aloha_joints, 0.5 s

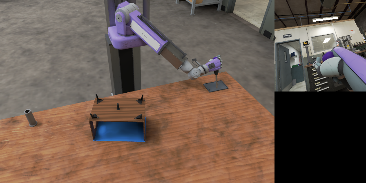R joints -38 61 139 115 -70 -76, 419 552 170, -57 79 -23, 54 57 62, 0, tips 36 65 102, 19 31 74, 6 29 74, -8 26 69, -20 27 68. Torso joints 695. Base. Camera 1567 -364 1031, -74 20 -64, 29 96 -3
[-0.655, 1.070, 0.139, 2.012, -1.215, -1.333, 0.00, 0.036, 0.065, 0.102, 0.019, 0.031, 0.074, 0.006, 0.029, 0.074, -0.008, 0.026, 0.069, -0.020, 0.027, 0.068, 0.695, 0.000, 0.000, 0.000]

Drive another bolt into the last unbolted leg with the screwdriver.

[-0.774, 1.031, 0.100, 2.181, -0.915, -1.740, 0.00, 0.034, 0.069, 0.100, 0.019, 0.030, 0.068, 0.006, 0.028, 0.073, -0.009, 0.029, 0.053, -0.018, 0.027, 0.053, 0.695, 0.000, 0.000, 0.000]
